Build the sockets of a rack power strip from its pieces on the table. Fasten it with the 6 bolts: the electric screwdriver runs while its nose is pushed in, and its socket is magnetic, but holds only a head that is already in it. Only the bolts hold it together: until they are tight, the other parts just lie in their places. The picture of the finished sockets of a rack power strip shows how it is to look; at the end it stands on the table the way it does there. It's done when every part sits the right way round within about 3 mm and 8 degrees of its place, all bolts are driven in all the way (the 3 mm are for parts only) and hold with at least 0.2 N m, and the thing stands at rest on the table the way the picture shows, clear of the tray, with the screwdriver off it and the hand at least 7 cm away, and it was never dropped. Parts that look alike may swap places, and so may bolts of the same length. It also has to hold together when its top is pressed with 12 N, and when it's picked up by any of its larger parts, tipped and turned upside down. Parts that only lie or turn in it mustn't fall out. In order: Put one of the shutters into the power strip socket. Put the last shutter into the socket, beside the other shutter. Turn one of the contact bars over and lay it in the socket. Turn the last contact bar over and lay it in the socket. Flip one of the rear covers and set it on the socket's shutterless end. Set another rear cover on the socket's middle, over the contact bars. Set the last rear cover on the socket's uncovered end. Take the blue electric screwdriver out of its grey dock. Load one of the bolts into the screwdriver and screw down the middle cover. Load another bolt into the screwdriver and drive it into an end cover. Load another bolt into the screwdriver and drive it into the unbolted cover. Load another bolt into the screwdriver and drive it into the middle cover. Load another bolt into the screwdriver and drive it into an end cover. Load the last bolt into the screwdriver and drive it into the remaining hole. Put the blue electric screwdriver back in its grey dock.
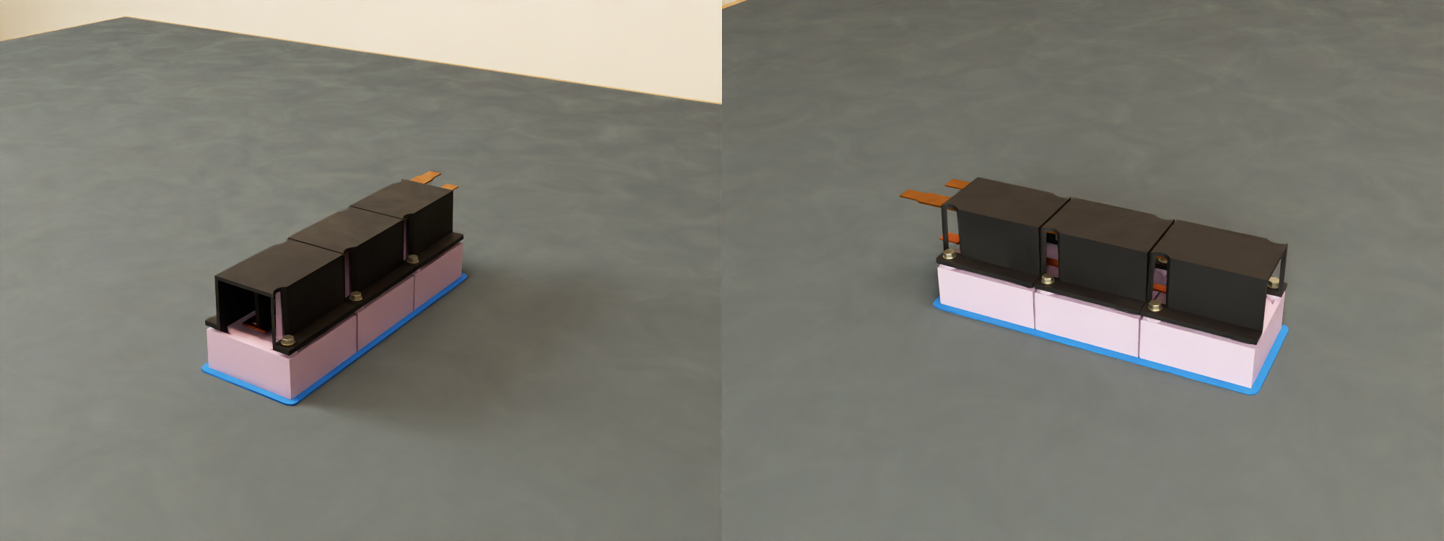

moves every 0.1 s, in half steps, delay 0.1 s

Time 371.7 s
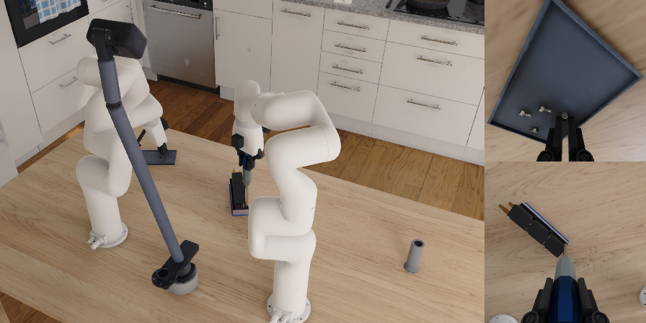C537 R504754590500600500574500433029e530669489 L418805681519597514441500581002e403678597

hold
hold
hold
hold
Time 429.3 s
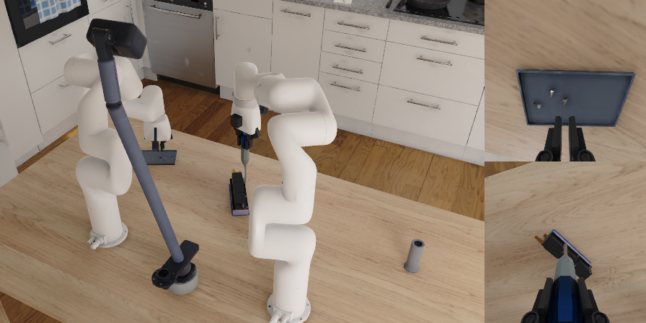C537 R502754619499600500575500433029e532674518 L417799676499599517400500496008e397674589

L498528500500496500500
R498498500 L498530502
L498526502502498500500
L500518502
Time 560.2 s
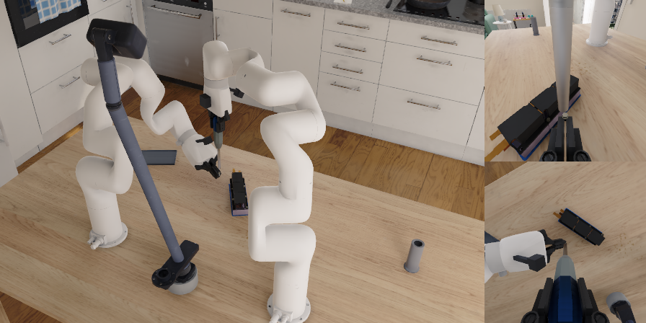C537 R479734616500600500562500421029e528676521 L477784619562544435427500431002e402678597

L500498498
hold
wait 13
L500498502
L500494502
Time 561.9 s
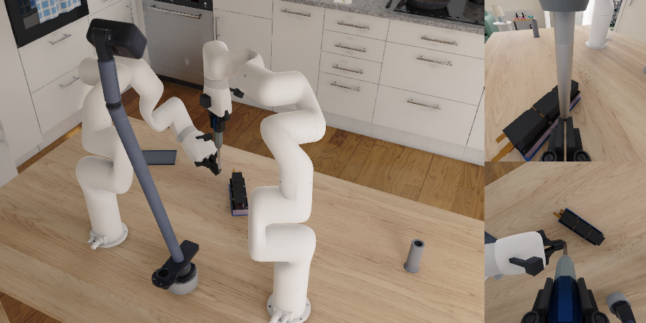C537 R479734616500600500562500422029e528676521 L477783619561544434427500432002e402678597

L500494502
hold
R500500498500490500500
R500500498500476500500
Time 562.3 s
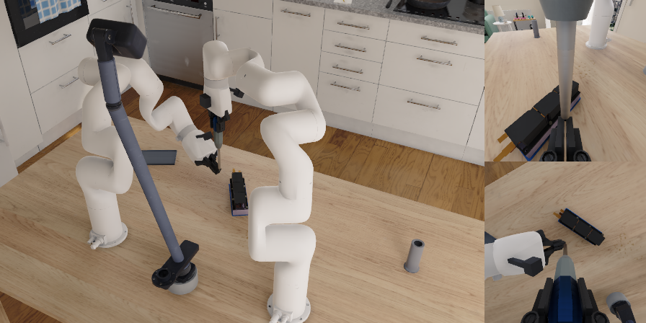C537 R479734616500600500562500422029e528676521 L477783619561544434427500432002e402678597

R500498498500466500500
R500496500498462500500
R500498500498462500500
R500498498498462500500 L500500500
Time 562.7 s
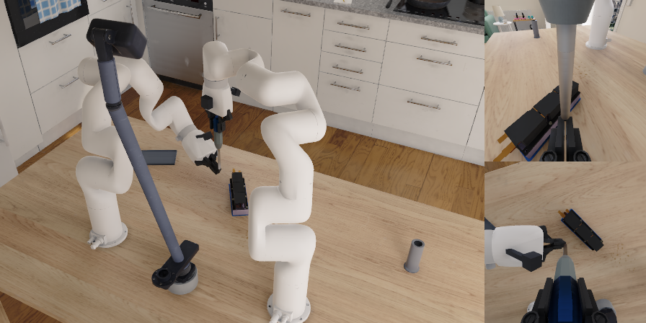C537 R479734616500600500580500440029e528676521 L477782619561544434427500432002e402678596

R498498498500462500500
R500498498500462500500
R500498500
R500498500498502500500 L500498500
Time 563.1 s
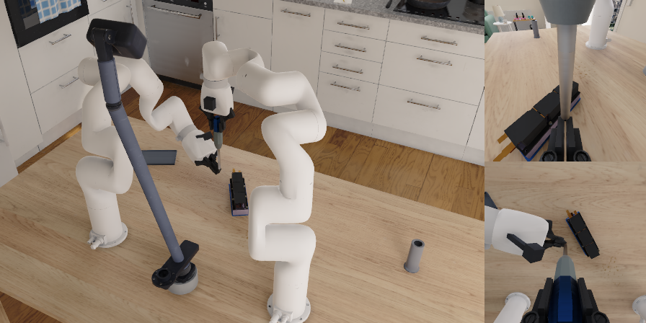C537 R479734616500600500593500463029e528676521 L477782619561544434427500432002e402678596

R500498500498512500500
L500498500
hold
hold
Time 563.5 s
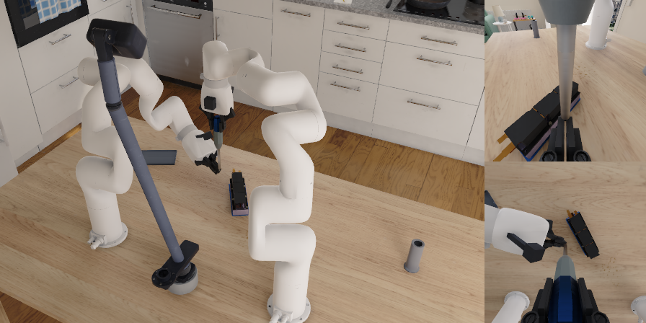C537 R479734616500600500591500458029e528676521 L477782619561544434427500432002e402678596

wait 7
L500500500500500500514
L500500500500500500503
hold
L497498505
L492494510
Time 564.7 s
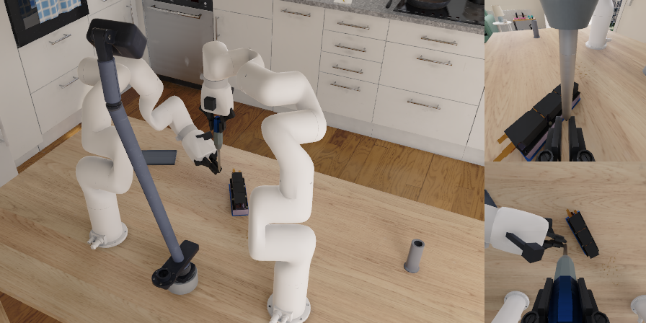C537 R479734615500600499591500458029e528676521 L477782619561544434427500432008e402678596

R500494500 L480486521
R500492498 L472480529
R498488498 L473482528
R498488498 L480488519
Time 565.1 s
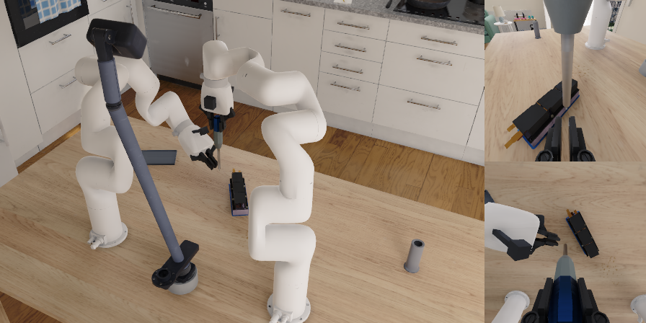C537 R479733615500600499591500458029e528676521 L472779624562544435427500431008e400677596

L491494506
hold
hold
hold
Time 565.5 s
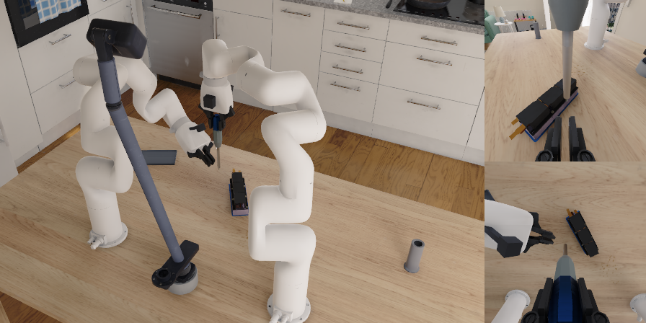C537 R479733615500600499591500458029e528676521 L471778625561544434427500432008e399677596

L500500500
hold
hold
hold
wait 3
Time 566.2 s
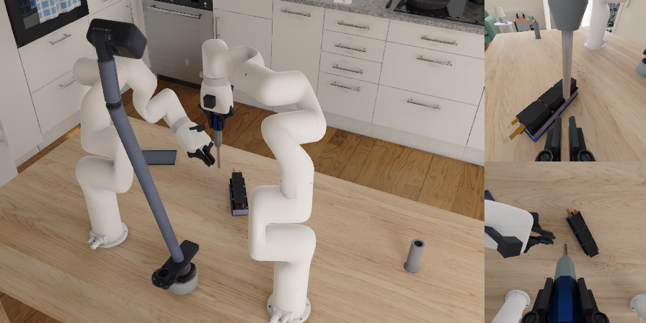C537 R479733615500600499591500458029e528676521 L471778625561544434427500432008e399677596

R503502503500504500500
R509508512500508500500
R520522526500516500500
R532534544500528500500
R538546553500534500500
